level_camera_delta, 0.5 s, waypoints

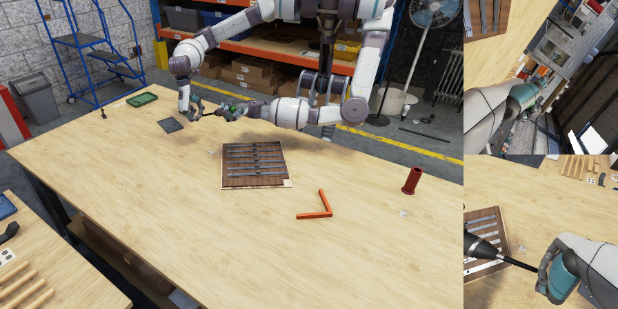R -168 703 1246, 55 80 24, -53 55 -64, 0, tips 24 49 133, 28 65 135, 9 55 84. L -54 546 1114, -52 -83 -21, 39 -45 80, 0, tips 85 -117 98, 31 -58 98, 7 -52 91. Base. Camera 844, -2 60 80, 100 3 0

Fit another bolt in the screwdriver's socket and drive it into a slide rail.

R501499500502499499500t501503499i500499499m500500500 L500499500500500500500t498499500i500500497m500499496 B500500500
